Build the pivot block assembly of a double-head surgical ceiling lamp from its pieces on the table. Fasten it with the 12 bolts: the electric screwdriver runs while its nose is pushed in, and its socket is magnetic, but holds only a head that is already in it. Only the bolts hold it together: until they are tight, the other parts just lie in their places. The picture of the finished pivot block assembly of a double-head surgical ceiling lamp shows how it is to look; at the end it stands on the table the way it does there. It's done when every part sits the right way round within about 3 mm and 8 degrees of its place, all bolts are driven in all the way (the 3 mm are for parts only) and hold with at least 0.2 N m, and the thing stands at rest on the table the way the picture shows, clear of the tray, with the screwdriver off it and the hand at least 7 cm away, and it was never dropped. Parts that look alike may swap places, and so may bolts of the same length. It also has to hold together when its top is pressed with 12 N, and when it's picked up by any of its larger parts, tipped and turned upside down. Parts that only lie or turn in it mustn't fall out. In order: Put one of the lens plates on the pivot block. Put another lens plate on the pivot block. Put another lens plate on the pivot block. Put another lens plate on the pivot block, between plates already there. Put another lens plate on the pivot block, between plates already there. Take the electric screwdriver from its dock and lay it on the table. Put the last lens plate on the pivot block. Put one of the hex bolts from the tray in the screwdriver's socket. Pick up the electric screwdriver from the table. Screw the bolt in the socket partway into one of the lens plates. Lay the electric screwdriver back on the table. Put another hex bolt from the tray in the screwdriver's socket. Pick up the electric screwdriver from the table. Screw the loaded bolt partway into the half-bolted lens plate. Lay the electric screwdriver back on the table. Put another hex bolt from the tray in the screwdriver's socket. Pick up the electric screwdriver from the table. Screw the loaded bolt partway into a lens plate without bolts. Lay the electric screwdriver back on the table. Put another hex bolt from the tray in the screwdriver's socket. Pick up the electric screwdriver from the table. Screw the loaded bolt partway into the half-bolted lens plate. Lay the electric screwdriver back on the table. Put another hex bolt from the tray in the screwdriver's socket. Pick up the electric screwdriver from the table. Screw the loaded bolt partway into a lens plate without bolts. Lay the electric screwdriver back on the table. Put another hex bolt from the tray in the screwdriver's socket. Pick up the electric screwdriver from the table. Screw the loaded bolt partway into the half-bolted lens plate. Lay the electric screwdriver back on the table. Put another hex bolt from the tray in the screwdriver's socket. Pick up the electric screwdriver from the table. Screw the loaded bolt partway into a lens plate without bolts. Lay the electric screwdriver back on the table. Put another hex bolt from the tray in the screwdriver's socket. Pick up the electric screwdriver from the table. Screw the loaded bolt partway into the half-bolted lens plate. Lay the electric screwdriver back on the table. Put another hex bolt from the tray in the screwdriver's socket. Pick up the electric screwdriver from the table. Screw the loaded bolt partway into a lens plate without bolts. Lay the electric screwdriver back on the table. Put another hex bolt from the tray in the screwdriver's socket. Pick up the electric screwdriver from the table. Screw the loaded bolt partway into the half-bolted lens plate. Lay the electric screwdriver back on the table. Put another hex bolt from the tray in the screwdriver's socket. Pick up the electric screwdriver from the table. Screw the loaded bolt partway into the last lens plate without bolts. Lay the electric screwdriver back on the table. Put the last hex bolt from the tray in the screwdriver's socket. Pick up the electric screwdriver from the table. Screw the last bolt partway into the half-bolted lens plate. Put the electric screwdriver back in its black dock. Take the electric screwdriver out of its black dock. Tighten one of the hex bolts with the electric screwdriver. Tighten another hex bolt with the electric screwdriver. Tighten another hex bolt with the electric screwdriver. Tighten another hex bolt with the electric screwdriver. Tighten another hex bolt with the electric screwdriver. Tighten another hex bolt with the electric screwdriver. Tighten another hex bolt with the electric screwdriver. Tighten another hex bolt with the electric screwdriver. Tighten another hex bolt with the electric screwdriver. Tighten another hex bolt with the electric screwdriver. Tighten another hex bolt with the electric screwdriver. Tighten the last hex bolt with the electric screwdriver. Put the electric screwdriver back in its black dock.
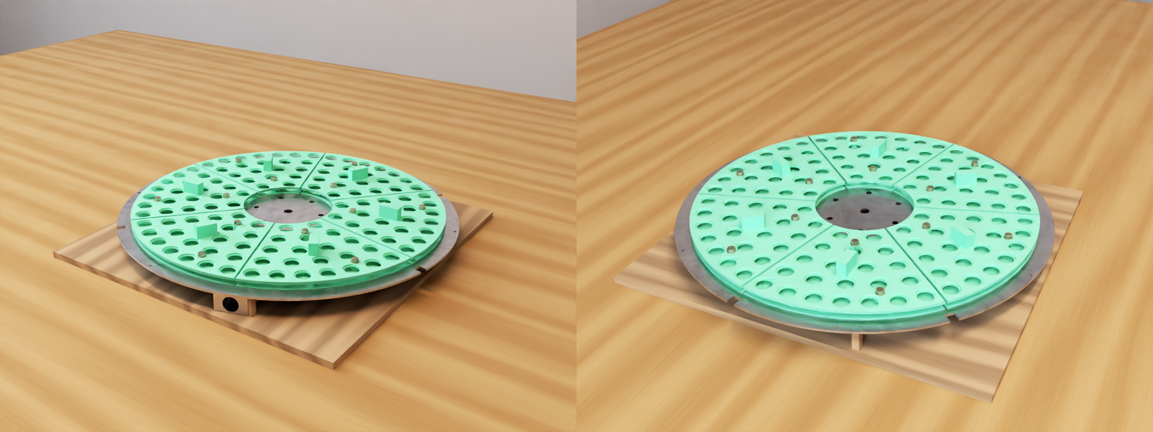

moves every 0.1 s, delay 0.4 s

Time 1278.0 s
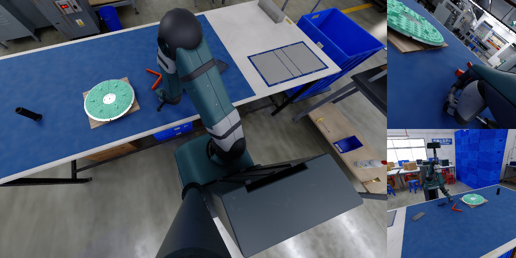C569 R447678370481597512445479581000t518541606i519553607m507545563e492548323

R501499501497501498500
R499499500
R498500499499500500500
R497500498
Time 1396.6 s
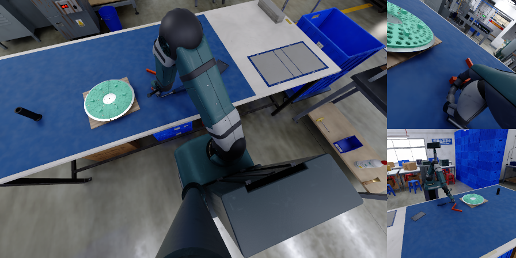C569 R440675380484599494455498589000t518541606i520553607m507545562e493548324

R502502492492501495500
R503503492493502495500
R503503495494502496500
R504503498496501497500
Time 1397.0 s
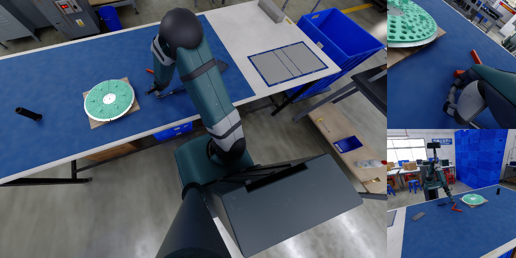C569 R442676376491598482458513590000t518541606i520553607m507545562e493548324

R504502500
R503500501
R502500501
R502500501
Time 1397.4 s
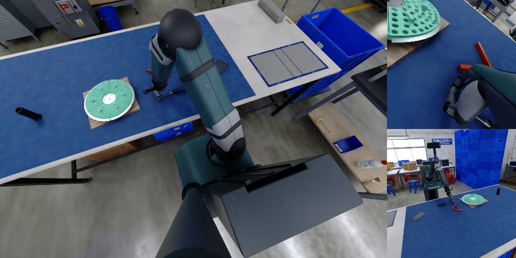C569 R443677373496596473461524589000t518541606i520553607m507545562e492548324

R502501501
R501500500502500501500
R501500500506499504500
R502500500511498507500t500506497
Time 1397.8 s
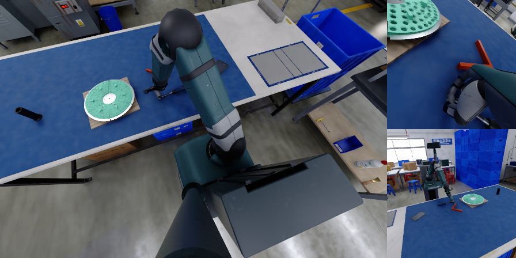C569 R444678374497596472461525589000t518541606i520553607m507545562e493548324

R502500499513497509500
R501500498514497510500
R501500498515497510500
R501501499515497509500
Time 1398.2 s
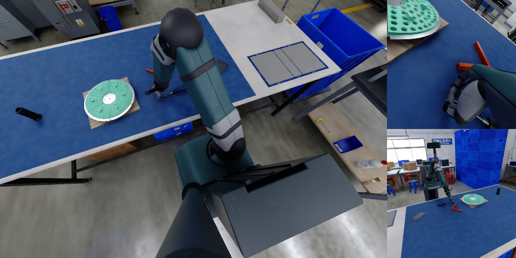C569 R445678374494597478460518590000t519541606i520553607m507545562e493548324

R501501499514497508500
R501500499512498507500
R501500499509498505500
R501500499505499503500
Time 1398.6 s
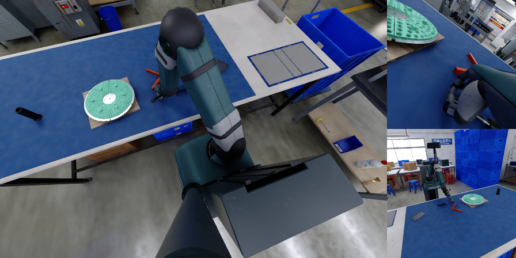C569 R445678374481598498455493589000t518541606i520553607m507545562e493548324

R501500500501500500500
R501500500498501499500
R500499501497501499500
R499499501497500499500
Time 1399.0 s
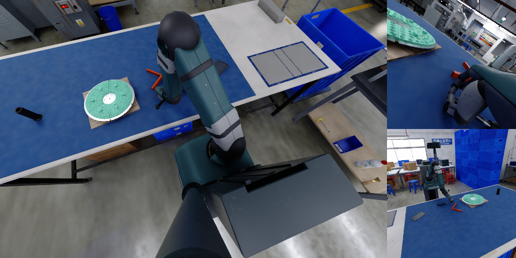C569 R445678374473596512453476585000t518541606i520553607m507545562e492550326

R498500500
R497500499
R497500498
R497500498t501505497
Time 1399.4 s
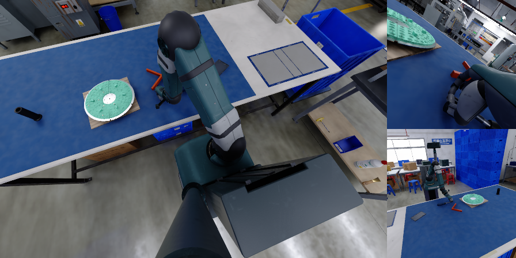C569 R445678375474596510454478586000t518541606i520553607m507545562e492550326

R497500498
R497500499
R498500499500500500500
hold
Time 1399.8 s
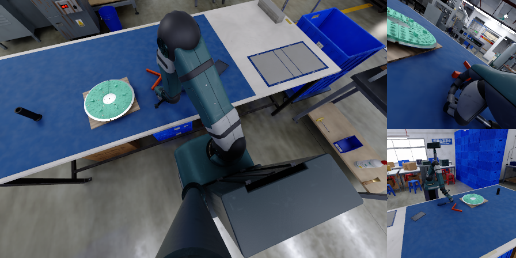C569 R444678374474596509453479586000t518541606i520553607m507545562e492550325

R500499500
hold
R500500500
hold
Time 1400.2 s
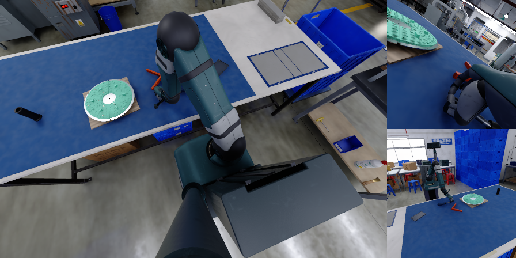C569 R443678374474596509453479586000t518541606i520553607m507545562e491550325

hold
hold
Rt502506497
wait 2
Rt501505498i500494497
Rt500502499i500497499
Rt500499500i500501500
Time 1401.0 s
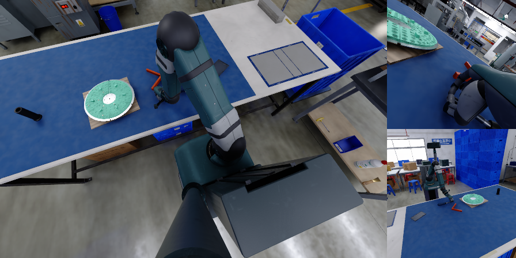C569 R443678374474596509453479586000t518541606i520553607m507545562e491550325

Rt500497500i501503500
Rt500496500i500504500
Rt500497500i500504500m500500501
Ri499503500m500499505
Rt500499500m500499506
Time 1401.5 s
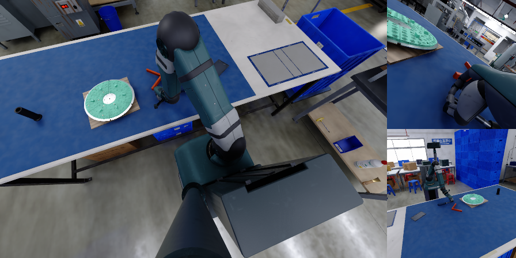C569 R443678374474596509453479586000t518540606i519553607m507545562e491550325

Rm500500506
R499499500500500500500m500500506
R498499499t499499500m500500505
R496499498500499500500m500499504
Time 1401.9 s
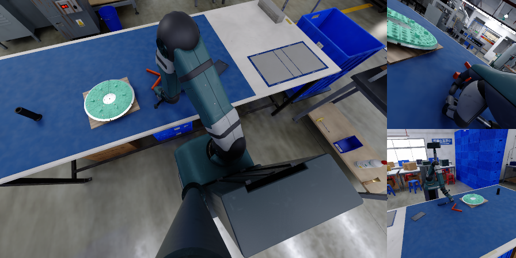C569 R443678374474596509453479586000t518537606i520558607m507545564e491550325

R494499498
R494495498500499500500
R496490498500499500500m500500501
R497485498
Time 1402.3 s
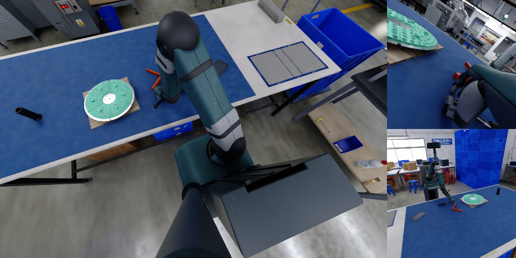C569 R443677374474596509453479586000t518536606i519558607m507544572e491550325

R498483498
R499487499
hold
hold
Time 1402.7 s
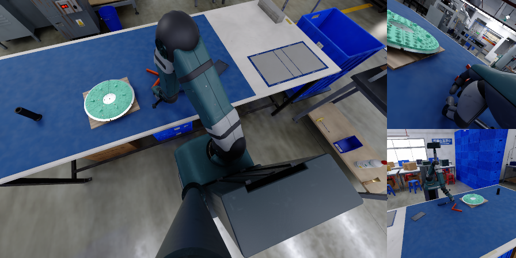C569 R441675373474596508452479585000t517536606i519558607m507543574e491548323

hold
R500499500
hold
hold
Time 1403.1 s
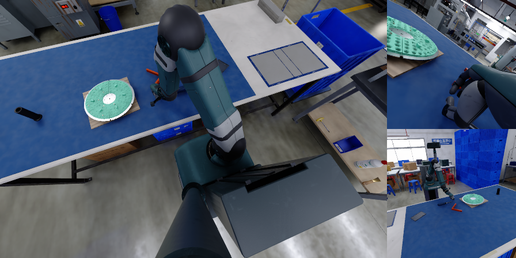C569 R440670372474596508451480585000t517536606i519558607m507544574e493545320

Rt500500501i499501501
Rt501496506i498506508m499500506
Rt501485515i497521517m499505523
Rt500468518i498536517m497528544
Rt499462512i502538508m496551544
Rt498467503i505523500m497556527
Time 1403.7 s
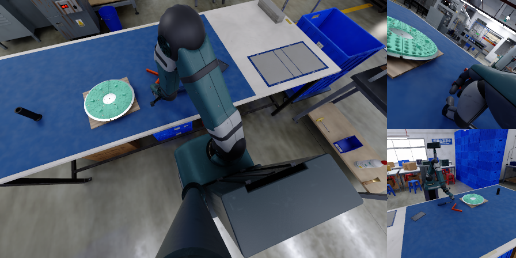C569 R440670372474596508451480585001t517535606i519559608m507544574e494545320

Rt498481498i505512497m501539508
Rt498491498i503505499m502519500
hold
Rt499505501i501496501m501496500
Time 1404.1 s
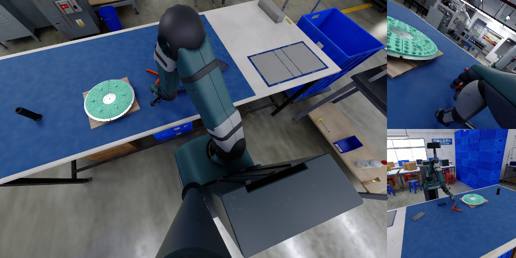C569 R440670372474596508451480585057t518507625i516594627m502566617e494545320

R500493500t500516501i500485501m500488500
R501485500i500486501m500488500
R511480503499501498500t500512500i500489500m500488500
R524479509498503495500i500490500m500488500
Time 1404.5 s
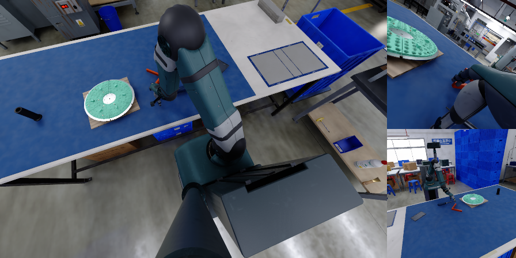C569 R440670372474596508451479585096t515488623i521606624m504605625e494545320

R535485514497505493500t500507500i500495500m500496500
R540492516496506492500t501518499i500489499m500495499
R542497518495506491500t502530496i500483498m500492499
R543498519495506491500t502529495i500481498m500489499
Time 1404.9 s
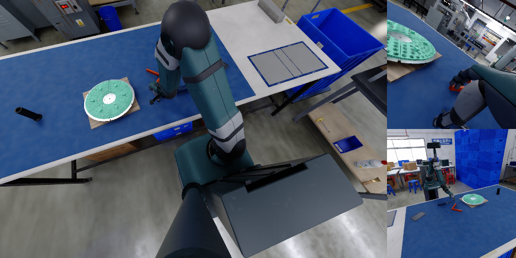C569 R442665373475596508452480585073t515504624i521591625m504593625e497541317

R539499518495505493500t499490501i500505501m500499501
R532500515496505494500
R524500511497503496500
R517499508498502497500
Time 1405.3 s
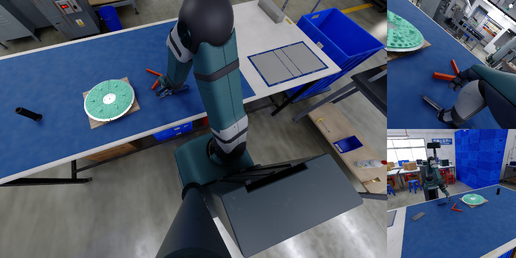C569 R457661379485599504457490590046t516520624i521578625m504584625e506536315

R510499505
R504500503
hold
hold
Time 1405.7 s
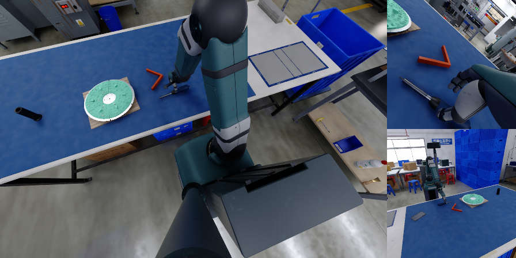C569 R471661384494600498462499593054t515513625i521582626m504582625e511535316

hold
hold
hold
hold
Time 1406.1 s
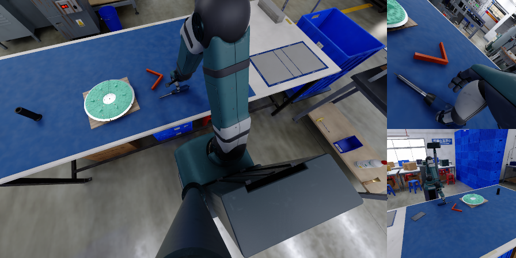C569 R473661385495600497463501593057t515511625i521583626m504583625e512535316

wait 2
R500503500
R499510500
R498515500
R498518500500499500500
R499517499
R500515499
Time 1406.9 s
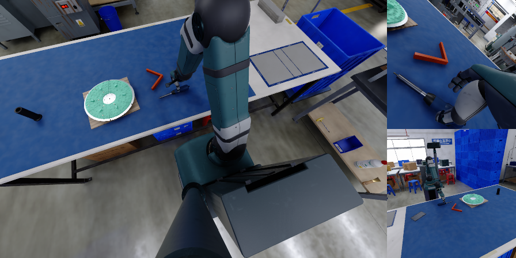C569 R473661385495600498463500593057t515511625i521583626m504583625e512536317

R500513499
R500511500
R500508500
hold
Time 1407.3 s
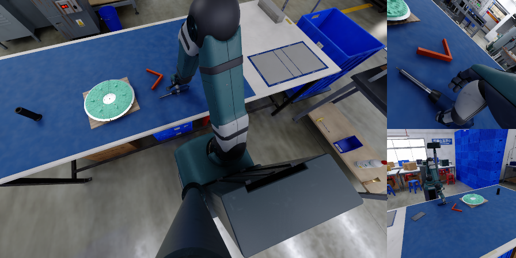C569 R473668385495600498462500593057t515511625i521583626m504583625e509539321

hold
Rt500506500i500496500m500495500
hold
Ri500496500m500495500
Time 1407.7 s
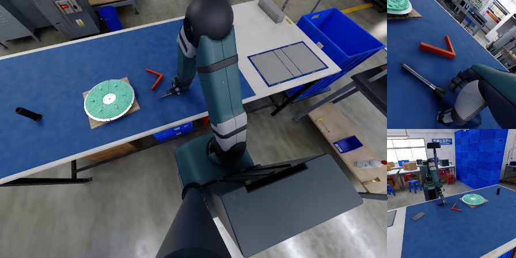C569 R472673385495600497462501593057t515511625i521583626m504583625e507542325

Rt500505500i500495500m500495500
Rt500503499i500497499m500498499
Rt501513498i500491499m500495499
Rt501518497i500488498m500494499
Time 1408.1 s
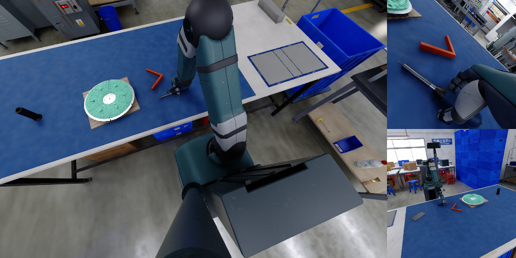C569 R472673385495600498462500593049t515515625i521579626m504579626e507542325

Rt502524494i500484497m500491498
Rt502523493i499484496m500490498
Rt502523492i499482495m500490498
hold
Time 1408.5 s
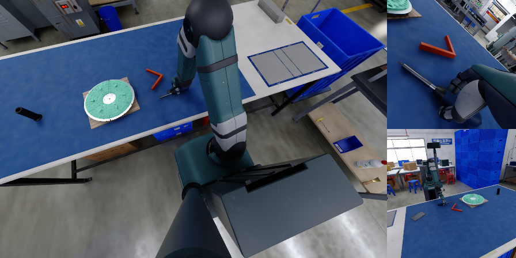C569 R472673385495600498462500593035t515523624i521573625m504574625e507542325

Rt502524492i500482495m500491498
Rt503525491
hold
hold
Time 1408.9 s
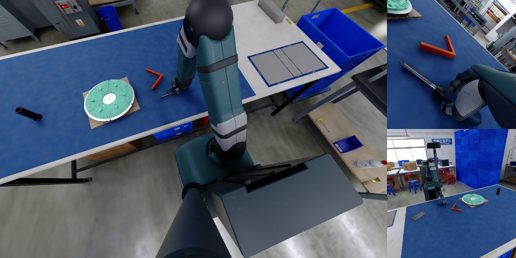C569 R472673385495600498462500593024t515529623i521568625m504569624e507542325

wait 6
R500498500m501492497
R500489500
R499479500
R497470500502498499500
R493468499503494498500
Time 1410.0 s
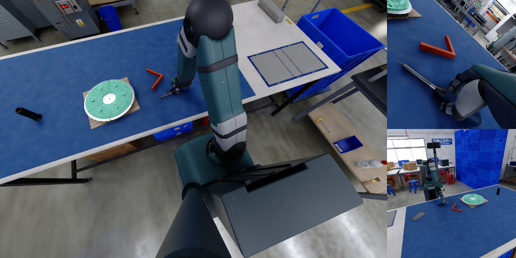C569 R472673385495600498462500593024t516529624i522567625m504568625e507542325

R484470497506489497500
R476473496509485497500
R468478494512481496500
R464481492514479495500
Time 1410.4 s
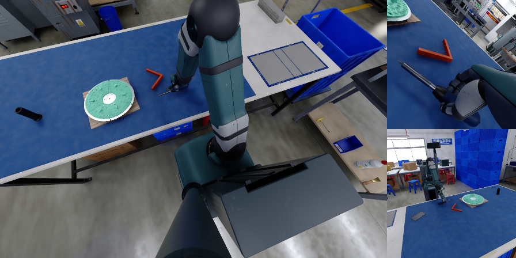C569 R472665385496600498461500592024t516529624i522567625m505568625e510538320

R464483491514479495500
R465484490515479495500
R466484489516479495500
R466485487517479495500
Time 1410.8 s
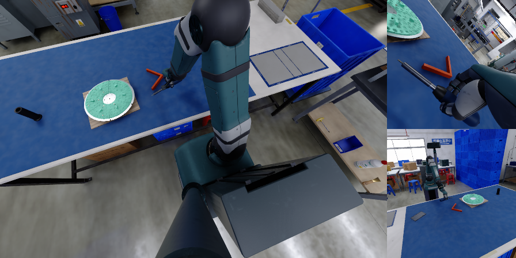C569 R463654384500599510443492582024t516529624i522567625m505568625e510534312

R467486486518480496500
R469488485518481496500
R470489484519481496500
R471489484519482496500
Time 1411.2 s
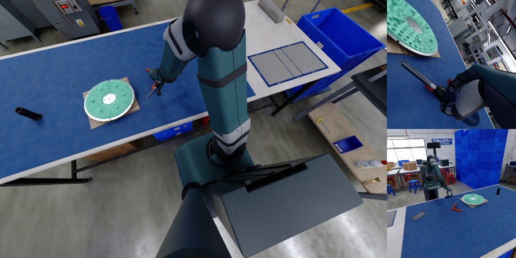C569 R449648382502595532420482557024t516529624i522567625m505568625e507533308

R471488484520483496500
R471488484520484496500t502526490
R471489483520484497500
R471489482520485497500
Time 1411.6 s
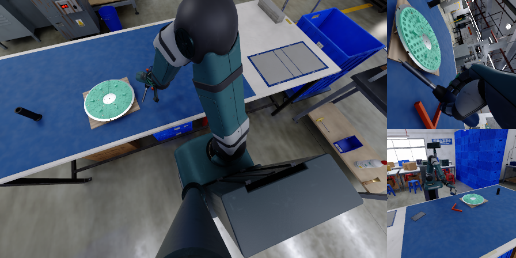C569 R436642377495583556406477527024t516529624i522567625m505568625e504533305

R470488481520486498500
R470487480519487498500
R470488478519487499500
R469488477519488499500
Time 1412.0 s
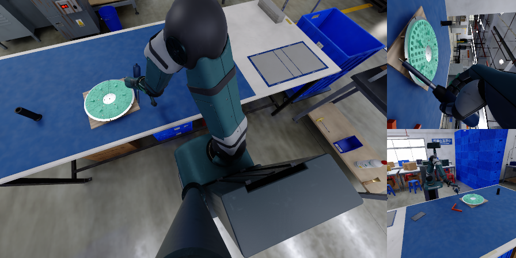C569 R423637372484564575402480497024t516529624i522567625m505568625e500534303

R469487477518489499500
R471489478517490500500
R475493480515492500500
R480501483512494500500
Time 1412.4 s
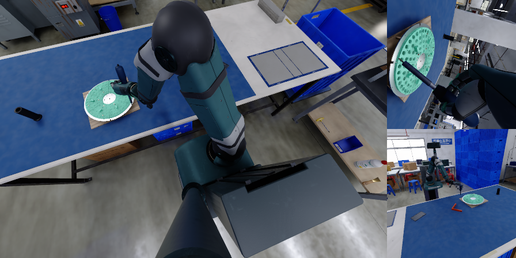C569 R410631364471542586404487473024t516529623i522568625m505568625e494536301

R486509489508496501500
R492516493505497501500
R497516496
R499512498
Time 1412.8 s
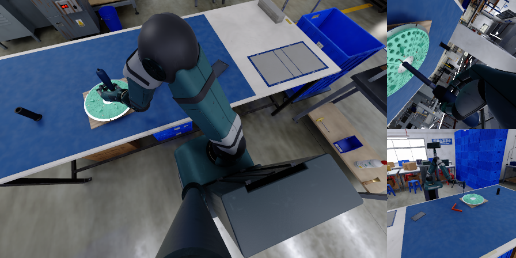C569 R398626356458521589409497458024t516529623i522568625m505568625e489538300

R500506499
hold
hold
R501499500
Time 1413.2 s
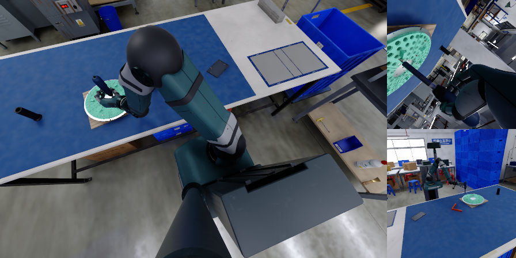C569 R394631353455513588411500454024t516529623i522568625m505568625e482543301

hold
hold
R500499500500500500500
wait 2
R501499500
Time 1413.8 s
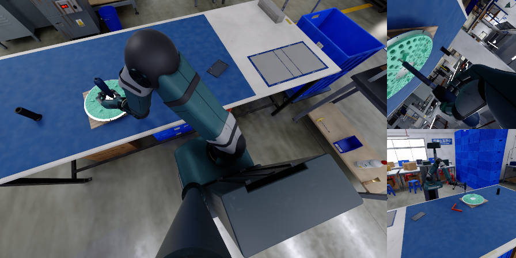C569 R393633353454513588411500454024t516529623i522568625m505568625e481544302

hold
hold
hold
hold
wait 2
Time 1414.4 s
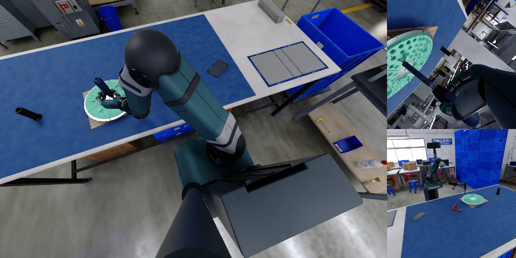C569 R393633353454513588411500454024t516529623i522568625m505568625e481544302

hold
hold
hold
hold
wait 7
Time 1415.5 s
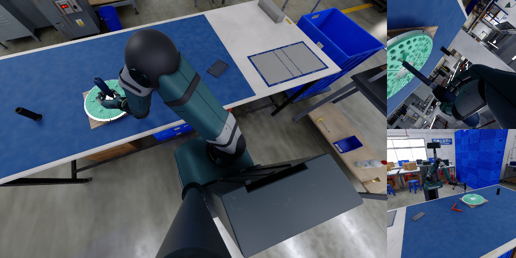C569 R393633353454513588411500454024t516529623i522568625m505568625e481544302

R500501500501500500500
R500503500502500501500
R500504500502500501500
R501504500502500501500
R501504500503500501500
R501504500503500501500
R500504500
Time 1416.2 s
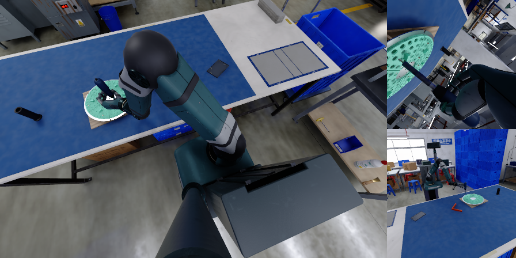C569 R393634353454511588411500454024t516529623i522568625m505568625e480545302

R501505500
hold
R501501500
hold
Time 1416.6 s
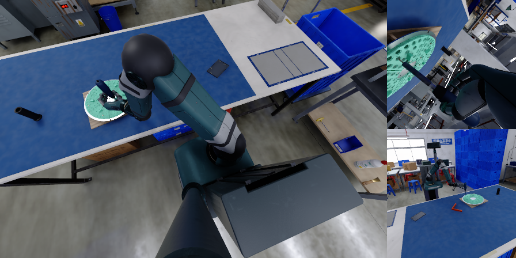C569 R394636353454508588411501454024t516529623i522568625m505568625e478547303

hold
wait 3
Ri498482494
hold
hold
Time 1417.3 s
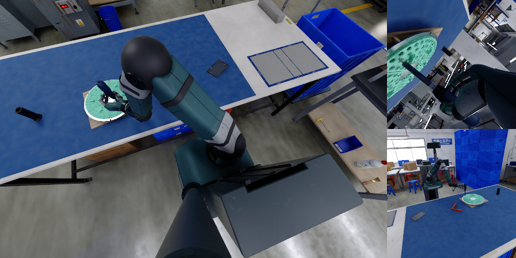C569 R394637353454508588411501454024t516529623i522568625m505568625e477548304

hold
hold
hold
hold
hold
